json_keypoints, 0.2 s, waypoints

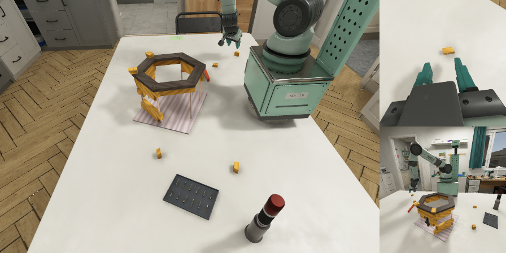R 60 -488 89, -33 -51 -80, -77 63 -8, 46. Camera 395 648 584, -4 -70 -72, -100 7 -1
{"arm": {"points": [99.7, -426.9, 184.9, 85.9, -508.6, 91.9, 34.7, -467.1, 86.6]}}

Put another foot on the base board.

{"arm": {"points": [89.7, -440.6, 150.3, 65.3, -521.2, 58.6, 14.7, -478.7, 58.6]}}
